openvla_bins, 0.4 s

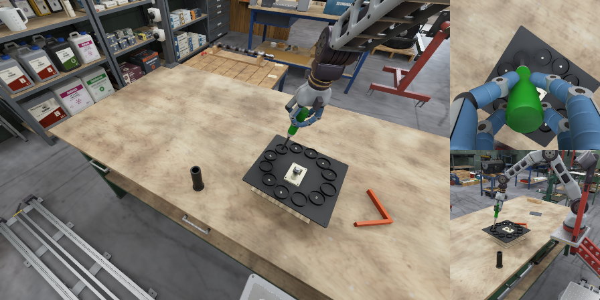R 250 -100 642, -2 53 85, 100 1 2, 11, tips 21 -14 144, 18 13 144, -18 4 141, -18 -5 142. Base. Head 30 48. Camera 684, 0 -67 -74

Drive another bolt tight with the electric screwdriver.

127 129 129 128 128 128 0 128 128 128 128 128 128 128 128 128 128 128 128 128 128 128 128 128
